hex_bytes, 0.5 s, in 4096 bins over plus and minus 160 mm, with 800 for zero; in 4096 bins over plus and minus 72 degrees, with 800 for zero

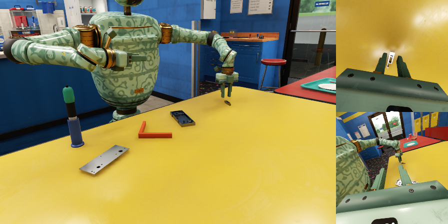R -111 109 895, 71 10 70, 69 7 -72, 36. L 308 366 1234, 1 100 0, 97 -1 26, 28. Base. Camera 411, -1 35 94, 100 3 0

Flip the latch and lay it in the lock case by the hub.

800800800800800800AD57F6803850800800800BEB800800800
